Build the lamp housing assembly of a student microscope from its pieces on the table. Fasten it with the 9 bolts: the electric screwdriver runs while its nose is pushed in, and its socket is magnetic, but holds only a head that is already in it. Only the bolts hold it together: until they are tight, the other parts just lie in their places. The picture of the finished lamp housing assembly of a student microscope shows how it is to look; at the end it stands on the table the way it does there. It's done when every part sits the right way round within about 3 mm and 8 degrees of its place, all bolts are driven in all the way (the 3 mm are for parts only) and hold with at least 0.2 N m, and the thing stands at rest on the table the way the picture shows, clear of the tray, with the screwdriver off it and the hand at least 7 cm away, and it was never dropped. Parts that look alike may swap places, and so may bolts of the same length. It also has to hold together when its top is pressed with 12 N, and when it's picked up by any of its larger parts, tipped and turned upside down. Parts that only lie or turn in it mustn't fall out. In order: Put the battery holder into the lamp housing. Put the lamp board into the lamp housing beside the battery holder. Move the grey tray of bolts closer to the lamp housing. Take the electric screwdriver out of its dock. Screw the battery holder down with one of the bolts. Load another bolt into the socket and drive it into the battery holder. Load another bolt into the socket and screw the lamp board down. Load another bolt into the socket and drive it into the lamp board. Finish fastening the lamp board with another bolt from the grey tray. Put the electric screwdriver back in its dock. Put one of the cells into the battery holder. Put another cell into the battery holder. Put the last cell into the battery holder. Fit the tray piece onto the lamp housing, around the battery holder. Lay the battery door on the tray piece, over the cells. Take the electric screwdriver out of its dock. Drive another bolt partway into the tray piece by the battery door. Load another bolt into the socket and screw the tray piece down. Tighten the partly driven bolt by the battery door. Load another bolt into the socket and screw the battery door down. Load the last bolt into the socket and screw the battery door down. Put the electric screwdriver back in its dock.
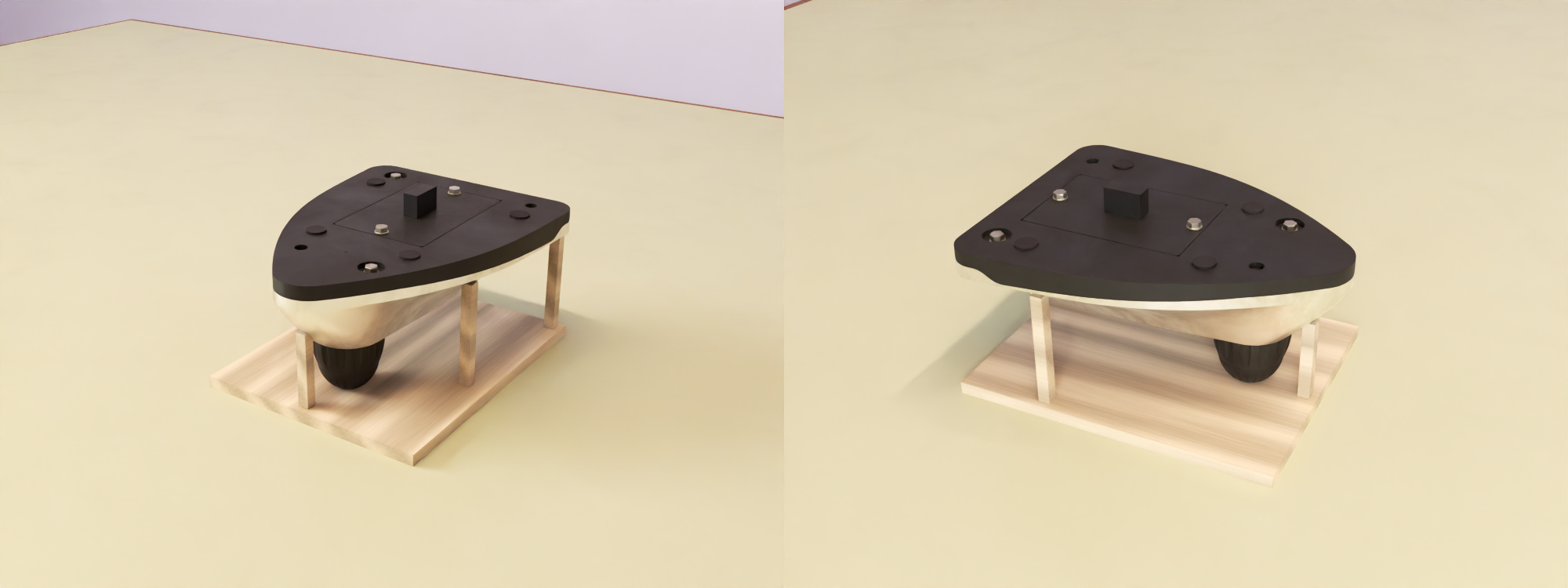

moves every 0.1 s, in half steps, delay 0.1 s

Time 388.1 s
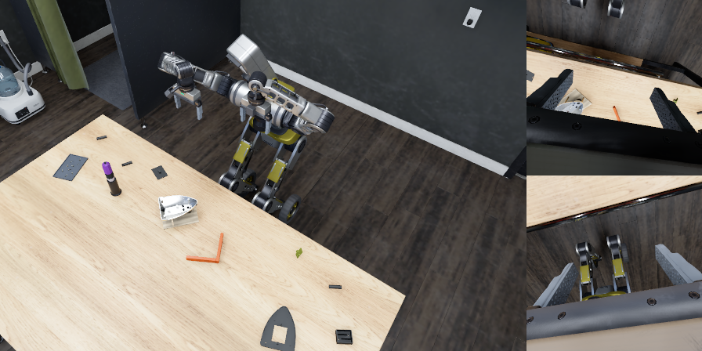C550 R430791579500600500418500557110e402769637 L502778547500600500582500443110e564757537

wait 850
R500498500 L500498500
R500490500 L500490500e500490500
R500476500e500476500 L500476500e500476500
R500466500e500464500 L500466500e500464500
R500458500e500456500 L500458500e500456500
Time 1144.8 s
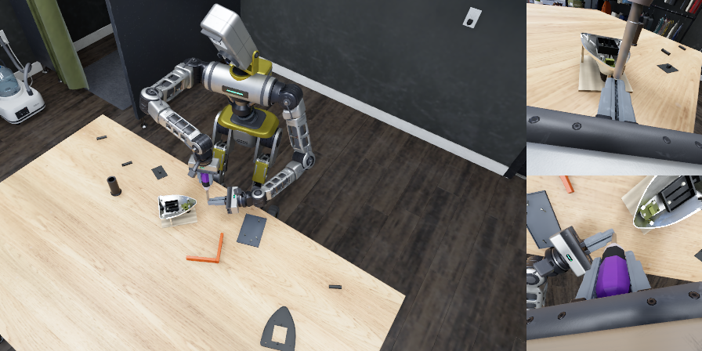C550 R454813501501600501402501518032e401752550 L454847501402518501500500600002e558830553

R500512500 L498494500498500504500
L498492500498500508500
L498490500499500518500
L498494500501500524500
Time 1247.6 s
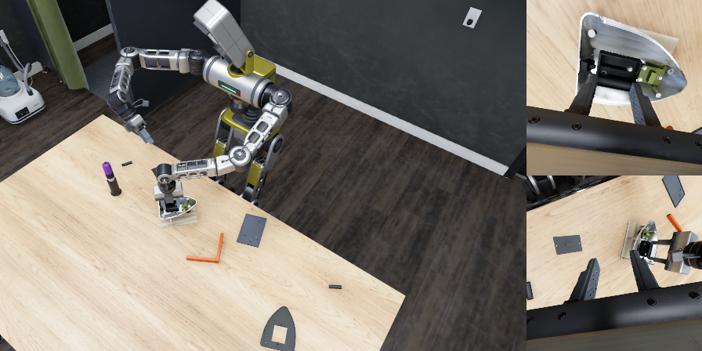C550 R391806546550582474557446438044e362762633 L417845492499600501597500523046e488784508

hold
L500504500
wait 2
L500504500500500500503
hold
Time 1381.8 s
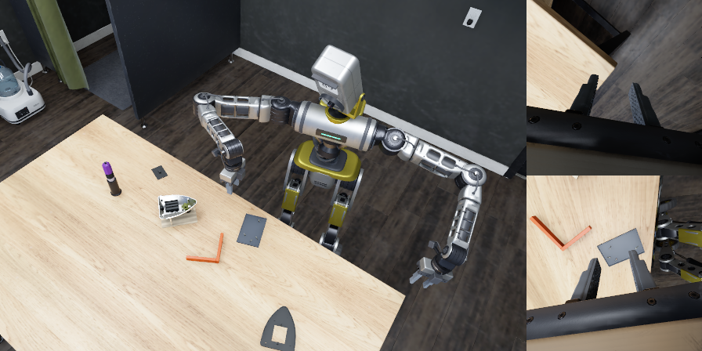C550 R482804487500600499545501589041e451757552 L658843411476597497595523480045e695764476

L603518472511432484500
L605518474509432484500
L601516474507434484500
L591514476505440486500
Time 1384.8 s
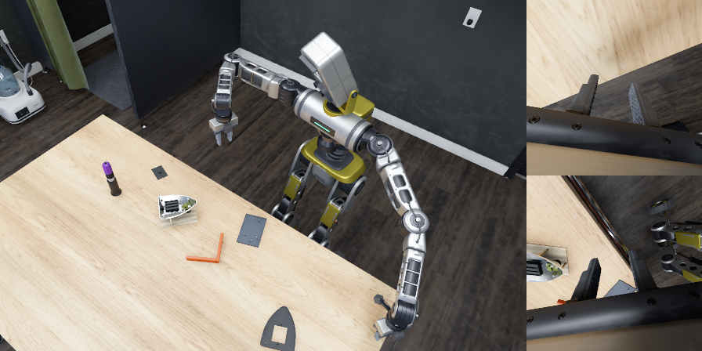C550 R470805554500600499585501553041e478757626 L612851364500600500596500528045e632776431

R503500514 L480500499500502500500 B503499422
R500500508500502500500 L486500499500502498500 B503500422
B503500424
R500498496 L506500500 B503500427
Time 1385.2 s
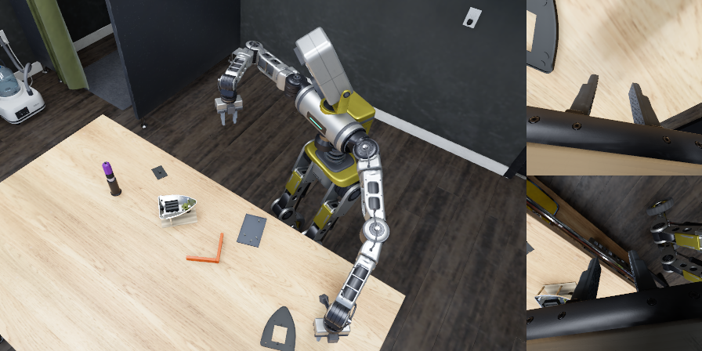C550 R473805580499600499595501532041e501757651 L568851362500600500600500505045e597777423

R498500492502498500500 L514500497500498500500 B502500431
R496500488 L518500495500496502500 B502500436
R493500486500496500500 L526500493500496502500 B502500443
R489500482500494500500 L532500489500496500500 B502500451
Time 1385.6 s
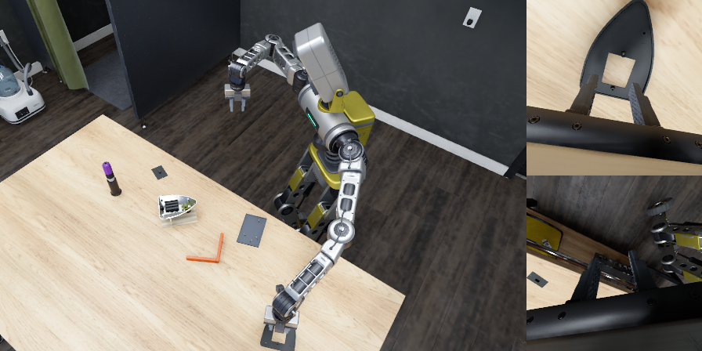C550 R482805604499600500600501509041e521757665 L523851371500600500598500481045e571776422

R487500479500494500500 L537500486500494500500 B502500459
R485500477500494500500 L541500484500492500500 B501500468
R485500475500492500500 L545500480500492500500e533486487 B501500478
R483500473500492500500 L549500478500492500500 B501500488
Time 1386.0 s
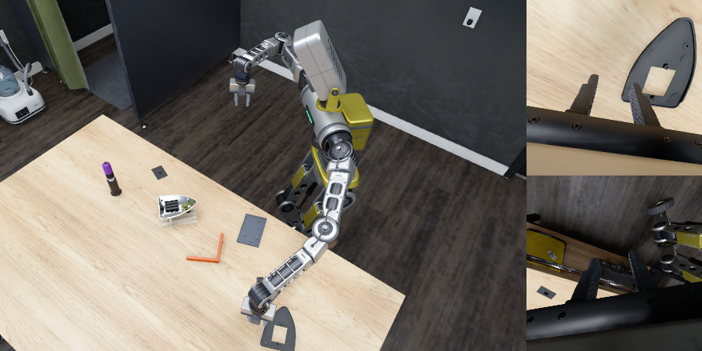C550 R487805612499600500600501500041e531757669 L508851376500600499596500473045e560775421

R481498471500492500500 L551500478500492500500
R483498475500492500500e469492485 L547500482500492500500
R489500482500494500500 L536500489
R494502490 L516500493500498500500
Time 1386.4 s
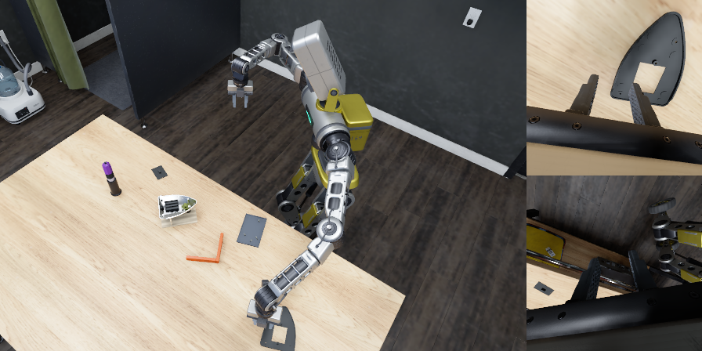C550 R484804608500600500600500504041e526757667 L515851373500600499597499477045e565772419

L504502498
L502500500
hold
hold
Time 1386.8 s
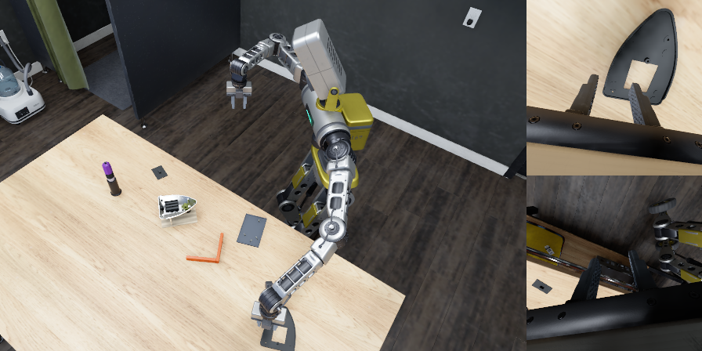C550 R483805607500600500600500506041e524757666 L517851372500600499598499478045e567772419

L500500500
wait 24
L502504500
L504506500
L506508500
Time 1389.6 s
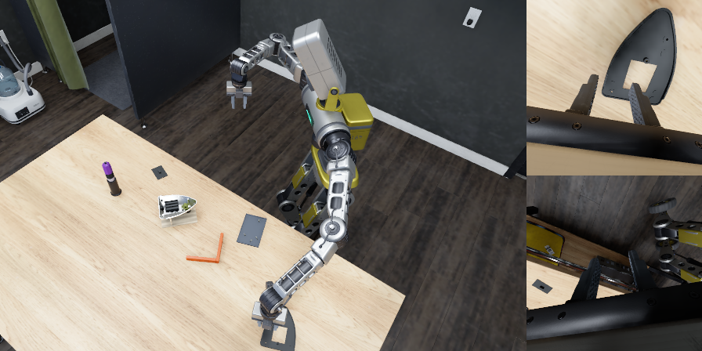C550 R483805607500600500600501506041e524757666 L517851372500600499598499478045e567772419

L506508498
L506508498
L504506500
L502504500
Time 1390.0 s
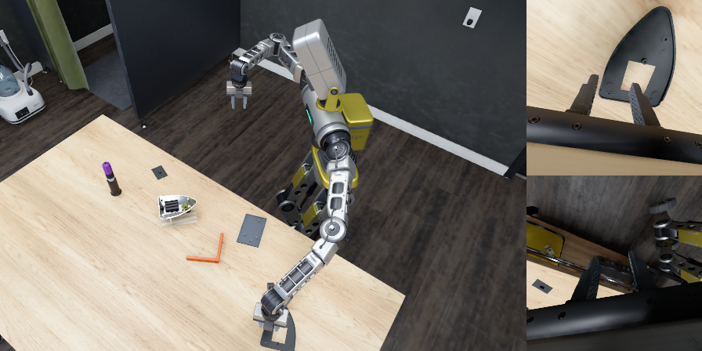C550 R483805607500600500600501506041e524757666 L519853372501600499597499478045e567772419

hold
hold
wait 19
L500502500
L500508500
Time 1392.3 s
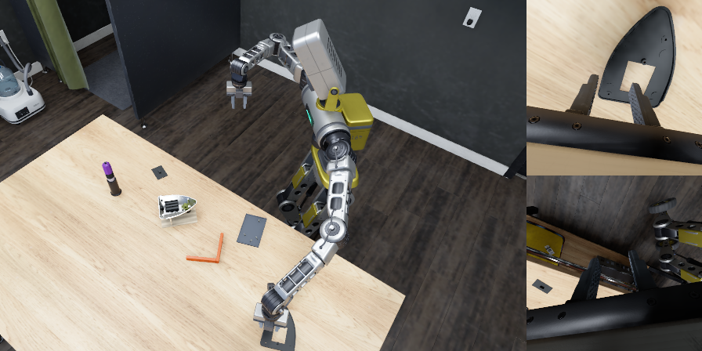C550 R483805607500600500600501506041e524757666 L519853372500600499598499478045e567772419

L500516500
L500528500
L502536500
L500536502
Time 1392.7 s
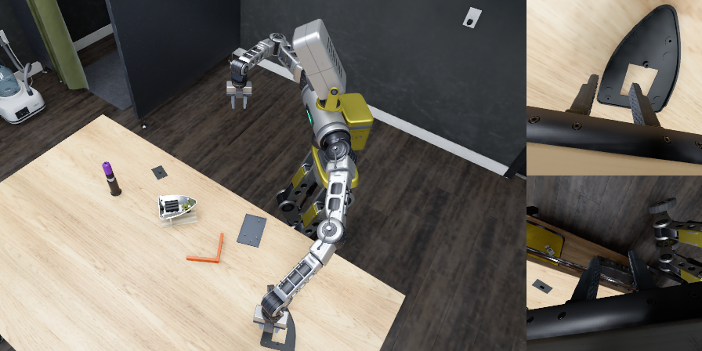C550 R483805607499600499600501506041e524757666 L519857372500600499598499478045e565774420

L500530502
L500518500
L500508500500498500500
L500504500
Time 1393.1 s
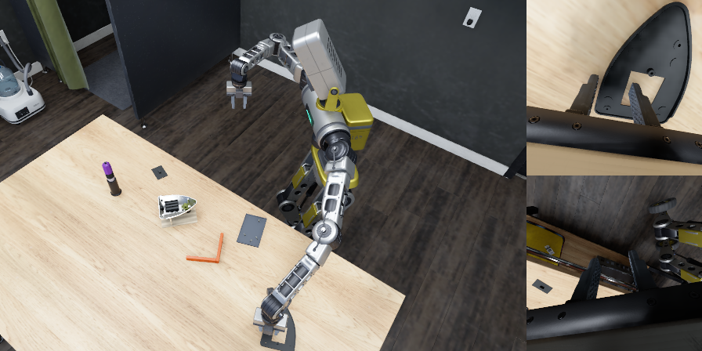C550 R483805607500600500600501506041e524757666 L519863372500600499597499478045e562778421

L500504500
hold
L500500500
L500500500500500500494
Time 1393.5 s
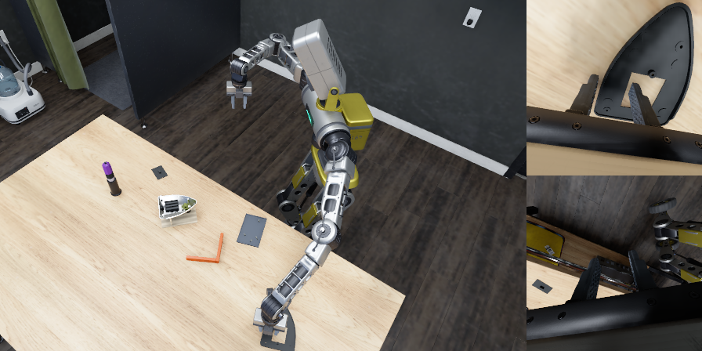C550 R483805607500600500600501506041e524757666 L519864372500600499598499479045e562779422

hold
L500500500500500500494
hold
L500500500500500500494
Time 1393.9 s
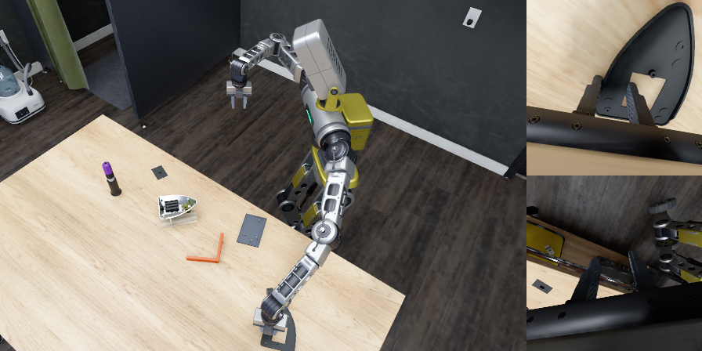C550 R483805607500600500600501506041e524757666 L519864372500600499598499479035e562779422

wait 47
R500500496498500500505 L500498500
R499502486492500500500 L500494500
R497506468484498499504 L500488500
R496510444472496497500 L502480500
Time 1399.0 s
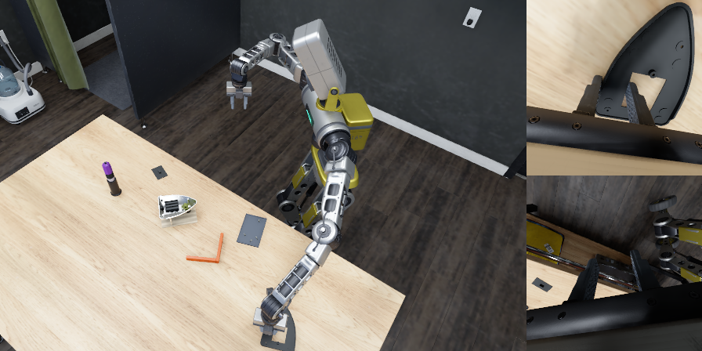C550 R483805606499600498600501506046e524757666 L519864372500600499598500479035e562779422

R493512424460496498512 L500474502
R492514406450496498500 L496470510504500500500
R492516394444496498508 L491470526508500500500
R491514390440496499500 L482472549516500499500
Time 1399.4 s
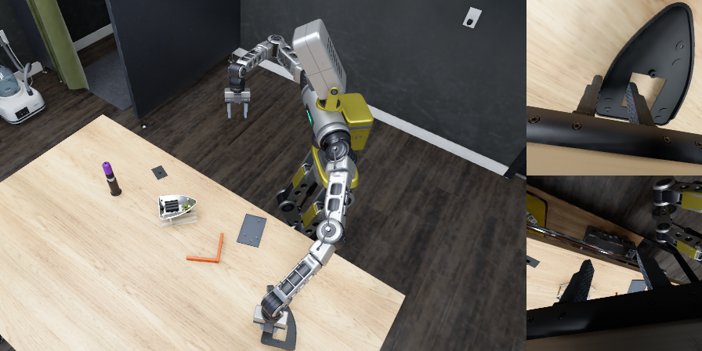C550 R482807593502597474600501508062e523760665 L519859373500600500598500479035e566775420

R491512390440496501512 L475474569522498501500
R493510390440496501500 L468476587526496501500
R493508392440496501508e477538479 L464478600530496501500
R491508392440498501500 L464478606534498501500
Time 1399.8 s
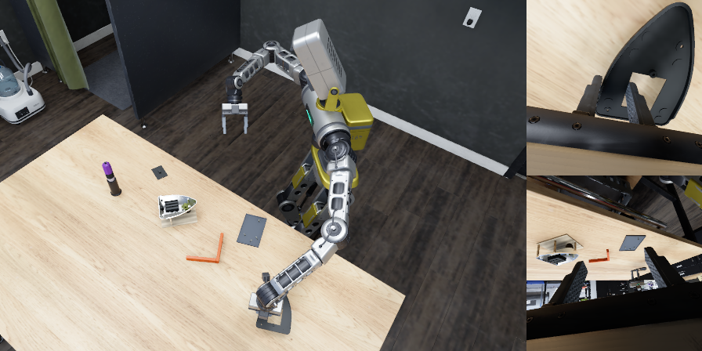C550 R480810566505572431599504511082e519766662 L513853387499599515598504480035e568772419

R490508394440498503512 L464476606534498503500
R490508396440498503500 L462478604532498501500
R492506402442500502504 L462478602532496501500e486502503
R492506414448500500500 L462478602534496501500
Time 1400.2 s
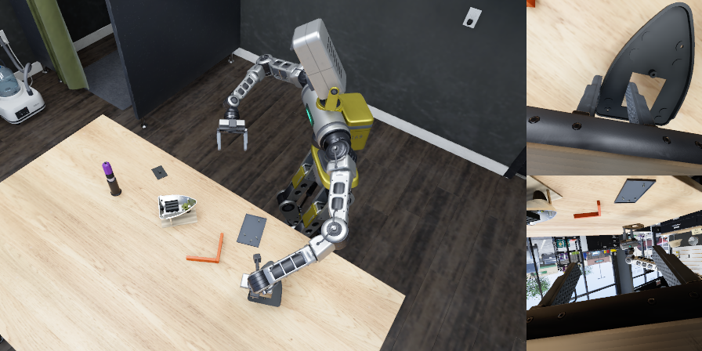C550 R478811542507535407599509511102e513782653 L505847410498592538598509484035e567773419

R493502430458500502504 L464476602534498501500
R496500452470502501500e516574447 L466478601532498501500
R499500472482502501500 L466476600532498501500
R499502488492500500500 L464474600532498501500
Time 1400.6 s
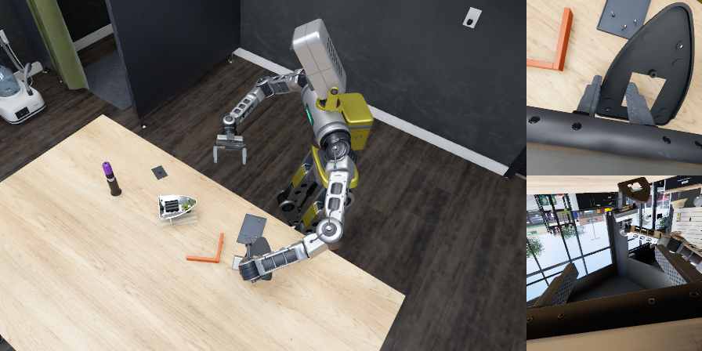C550 R477812528507506400599512508110e515802640 L498843430497582558598512488035e564775420

L464474600532498501500
L464474600532498501500e474516511
L464472600532498499500
L464472600532498499500
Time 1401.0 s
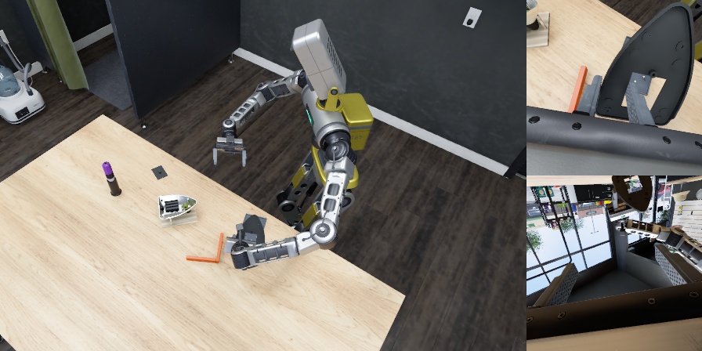C550 R477812526507501400599512507110e516805638 L489837455495563578599515494035e559779422

L464474600532498499500
L464474598532498501500
L464472598532498501500
L464472598532498499500
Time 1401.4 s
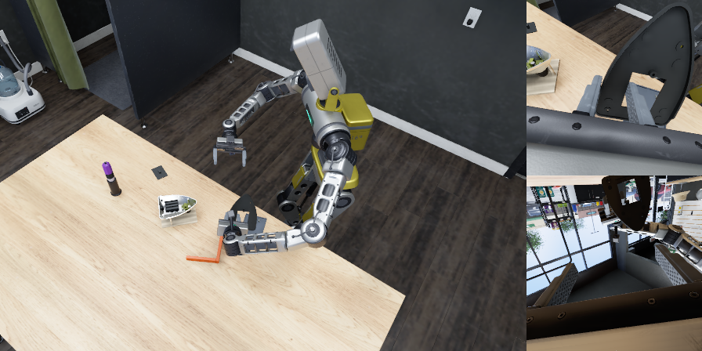C550 R477812526506501400599512507110e516805638 L481831477494542590599516499035e552786427

L464472596532498499500
L466474596532498499500e470552549
L466472594530498501500e474556557
L469478583526498499500e476552559
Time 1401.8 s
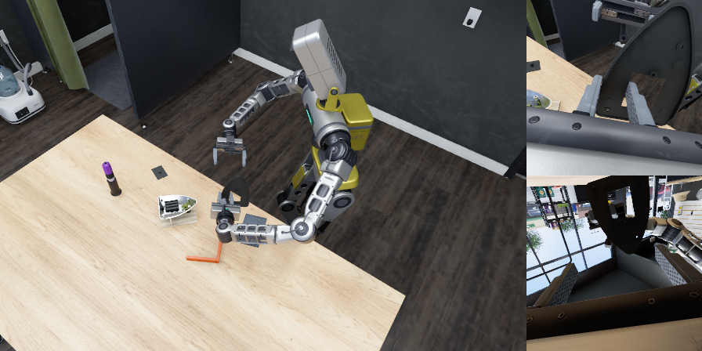C550 R477812526506501400599512507110e516805638 L472825499494519598599515504035e545795436

L475482569522500499500
L484488547516500499500
L489490526510500500500e493518524
hold
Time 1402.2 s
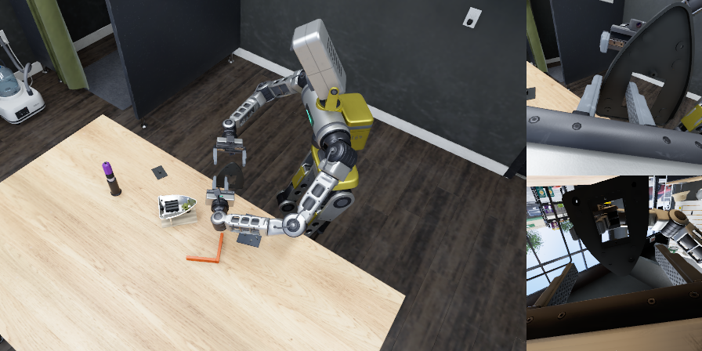C550 R477812526506501400599512507110e516805638 L467820514494502600599514506035e540803447

L500500504
hold
L500500500
hold
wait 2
